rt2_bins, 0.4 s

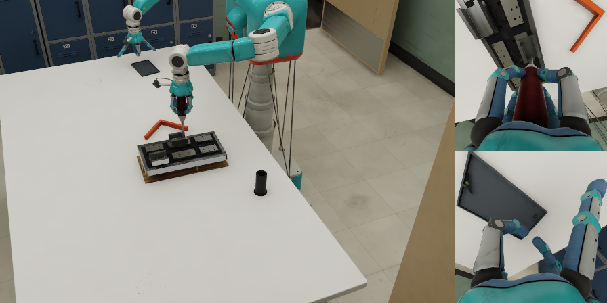R 541 -343 55, 0 0 -100, 12 -99 0, 13, tips 0 -14 111, 93 0 111, 0 13 111, -93 0 111. L 471 444 208, 2 -1 -100, 50 -86 2, 26, tips 0 21 122, 19 0 122, 0 -19 122, -19 0 122. Base. Camera 754 2011 1233, -22 -76 -61, -96 28 1

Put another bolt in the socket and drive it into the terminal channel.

0 128 128 128 128 128 128 229 128 128 128 128 128 128 128 128 128 128 128 128 128 127 126 129 128 128 232 128 128 128 128 128 128 128 128 128 128 128 128 128 128 128
